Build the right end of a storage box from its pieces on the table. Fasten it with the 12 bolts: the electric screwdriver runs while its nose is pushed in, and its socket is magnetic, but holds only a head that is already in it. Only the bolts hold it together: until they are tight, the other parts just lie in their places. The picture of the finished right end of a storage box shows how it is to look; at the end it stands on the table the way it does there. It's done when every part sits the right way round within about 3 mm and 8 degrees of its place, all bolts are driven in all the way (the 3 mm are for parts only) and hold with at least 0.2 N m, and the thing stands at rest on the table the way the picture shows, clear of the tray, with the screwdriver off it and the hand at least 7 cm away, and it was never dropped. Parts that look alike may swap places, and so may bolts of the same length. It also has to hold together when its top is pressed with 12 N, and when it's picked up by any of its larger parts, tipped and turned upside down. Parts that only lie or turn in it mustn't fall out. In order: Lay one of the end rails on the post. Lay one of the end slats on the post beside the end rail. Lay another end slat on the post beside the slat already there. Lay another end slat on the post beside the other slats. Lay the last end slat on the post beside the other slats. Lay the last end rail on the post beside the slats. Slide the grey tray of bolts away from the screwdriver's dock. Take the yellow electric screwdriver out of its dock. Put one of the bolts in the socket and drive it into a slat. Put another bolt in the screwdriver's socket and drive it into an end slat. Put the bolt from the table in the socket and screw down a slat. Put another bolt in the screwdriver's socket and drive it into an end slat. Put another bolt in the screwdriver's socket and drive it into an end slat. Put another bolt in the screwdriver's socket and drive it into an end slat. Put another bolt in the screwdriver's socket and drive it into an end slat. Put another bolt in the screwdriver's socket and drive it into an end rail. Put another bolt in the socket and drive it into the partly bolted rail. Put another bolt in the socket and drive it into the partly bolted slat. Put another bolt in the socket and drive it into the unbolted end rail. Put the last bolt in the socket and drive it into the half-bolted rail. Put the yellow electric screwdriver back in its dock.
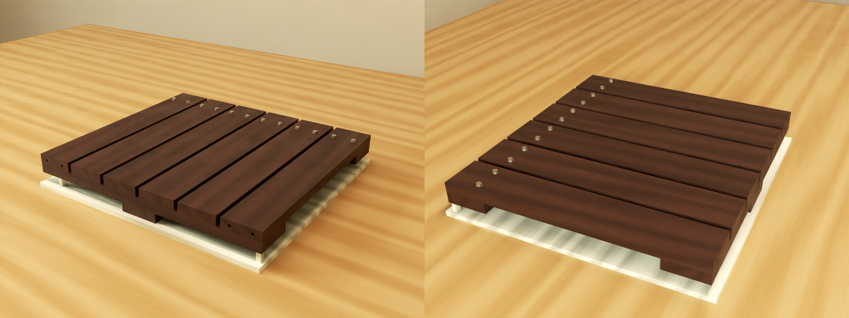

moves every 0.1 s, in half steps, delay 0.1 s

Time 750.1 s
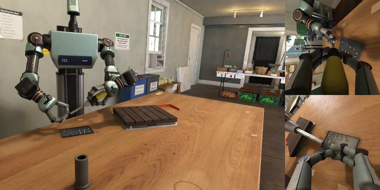C513 R412585488576565503461549422000t500497629i512503630m488503630e331566556 L444566500421546459535588532023t500525645i512487646m488483646e451549596

R499496502
hold
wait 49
R501496503
R503494502502502504500
R505492503504502508500
